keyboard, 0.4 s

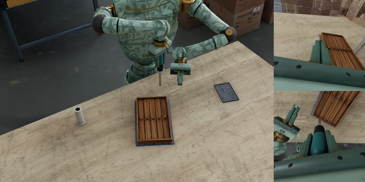R 61 1077 1317, 0 100 1, -74 1 -67, 31. L 167 1228 1325, -10 18 -98, -99 0 11, 2. Base. Camera 1374, -4 69 72, 100 5 0

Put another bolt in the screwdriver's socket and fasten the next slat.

R> d72 r39 q5 x31
